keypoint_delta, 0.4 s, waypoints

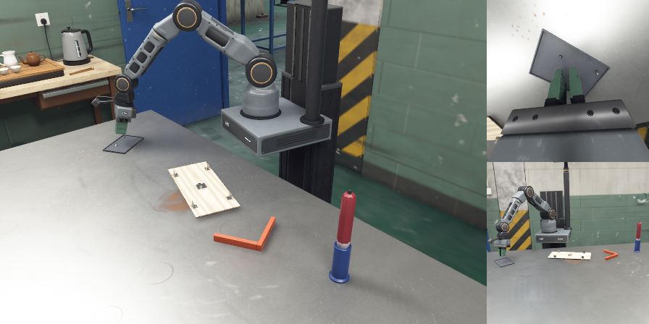R -482 655 1518, -23 97 -9, -34 0 94, 10. Base. Camera 1477, -1 47 88, 100 2 0

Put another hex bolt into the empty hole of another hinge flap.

R533526600481480453458480451 B500500500
